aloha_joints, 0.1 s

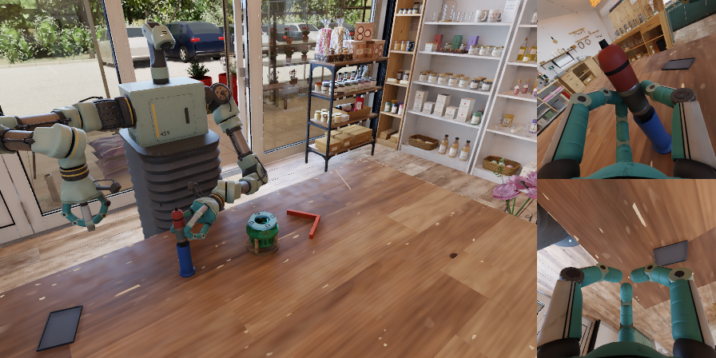R joints 109 70 -105 118 -118 109 -103, 403 -373 959, 0 -1 -100, 42 -91 1, 14, tips 0 -15 133, 13 8 133, -13 7 132. L joints 30 11 -53 102 -152 25 -97, 513 -163 913, 50 -86 -3, -86 -50 2, 20, tips 0 30 147, 7 -11 139, -4 -11 139. Torso joints 331. Base. Camera 1256 -400 1460, -72 52 -46, 59 81 -1
[0.524, 0.197, -0.921, 1.783, -2.650, 0.438, -1.696, 0.14, 0.000, 0.030, 0.147, 0.007, -0.011, 0.139, -0.004, -0.011, 0.139, 1.903, 1.228, -1.838, 2.060, -2.066, 1.897, -1.800, 0.10, 0.000, -0.015, 0.133, 0.013, 0.008, 0.133, -0.013, 0.007, 0.132, 0.331, 0.000, 0.000, 0.000]

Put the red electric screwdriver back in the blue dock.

[0.522, 0.197, -0.920, 1.787, -2.653, 0.441, -1.696, 0.14, 0.000, 0.031, 0.147, 0.008, -0.011, 0.139, -0.005, -0.011, 0.139, 1.904, 1.228, -1.838, 2.060, -2.066, 1.897, -1.801, 0.10, 0.000, -0.014, 0.133, 0.012, 0.007, 0.133, -0.013, 0.007, 0.132, 0.331, 0.000, 0.000, 0.000]
